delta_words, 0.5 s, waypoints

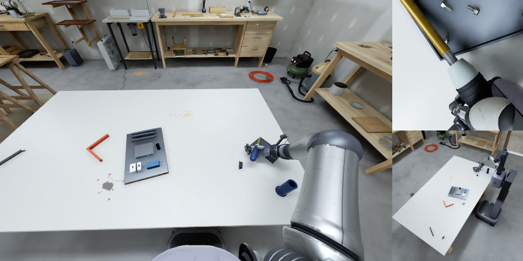R 276 601 410, -80 -2 60, -13 98 -14, 0, tips 14 56 98, 18 60 104, 4 32 102, -11 45 101. Base. Head 0 50. Camera 1421, 0 76 65, 100 0 0

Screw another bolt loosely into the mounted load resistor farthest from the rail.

R right 4 up 1 away 2 tipleft 1t503513491i499492498m500496498r500502502 B500500500
